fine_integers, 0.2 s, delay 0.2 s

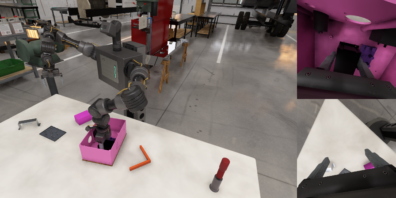R 440 -311 222, 0 0 -100, -94 34 0, 110. L 423 327 41, 0 0 -100, -84 -54 0, 66. Base. Camera 781 1006 838, -63 -58 -53, -69 72 4
44044,-31133,22219,-18046,25700,-28,11000,42330,32706,4053,27594,-14983,34,6578,0,0,0

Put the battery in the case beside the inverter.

44029,-31164,22222,-18044,25696,-23,11000,42336,32706,4353,27605,-14987,40,6577,-2,0,3
